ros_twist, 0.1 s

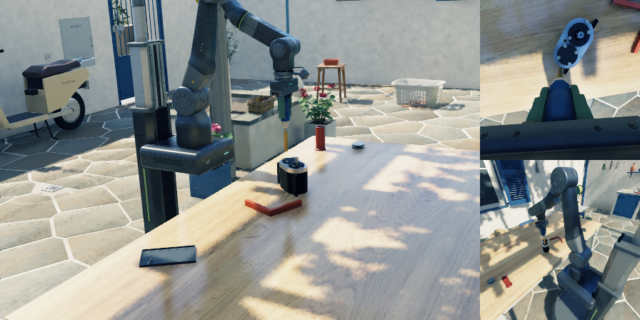R 495 -42 1015, 0 0 -100, -10 -99 0, 30. Base. Camera 1391 -1759 1441, -51 81 -29, 85 52 -5

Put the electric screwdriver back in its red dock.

twist: {linear: {x: -0.015, y: 0.108, z: 0.070}, angular: {x: 0.01, y: 0.00, z: 0.17}}
gripper: {position: 0.020}
cmd_vel: {linear: {x: 0.000, y: 0.000}, angular: {z: 0.00}}
